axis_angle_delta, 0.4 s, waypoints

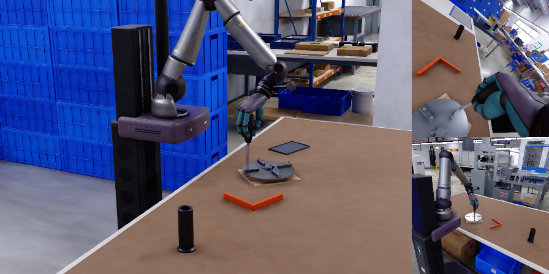R 389 -44 164, -5 -10 -99, -44 -89 11, 20, tips 16 31 123, 23 63 124, 7 67 125, -10 43 56, -22 42 50. Base. Camera 1046 -1686 682, -43 86 -29, 90 44 -1

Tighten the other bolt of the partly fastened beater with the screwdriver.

position: 0.0 0.0 0.3; rotation: -0.19 -0.79 -0.58 0.1; gripper: 0.4; thumb: 0.4 2.7 -1.1; index: -0.2 -1.2 -0.4; middle: -0.2 -1.6 -0.6; ring: 0.0 -0.1 0.1; little: 0.0 0.0 0.0
base: 0.0 0.0 0.0
